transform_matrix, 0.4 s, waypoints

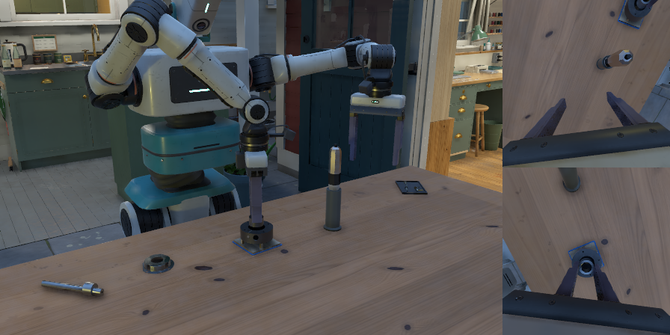R 398 -6 81, 0 0 -100, 88 -47 0, 35. L 462 325 183, 0 -1 -100, -87 -50 0, 100. Base. Camera 1305 -593 540, -81 51 -30, 54 84 -1
right matrix: 0.473 0.881 0.004 0.398 0.881 -0.473 0.004 -0.006 0.005 0.001 -1.000 0.081; gripper: 0.035
left matrix: 0.497 -0.868 0.004 0.462 -0.868 -0.497 -0.006 0.325 0.007 -0.001 -1.000 0.183; gripper: 0.100
base: 0.000 0.000 0.000

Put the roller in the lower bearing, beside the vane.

right matrix: 0.473 0.881 0.002 0.397 0.881 -0.473 -0.004 -0.007 -0.003 0.004 -1.000 0.077; gripper: 0.025
left matrix: 0.496 -0.868 0.004 0.462 -0.868 -0.496 -0.009 0.325 0.009 0.001 -1.000 0.183
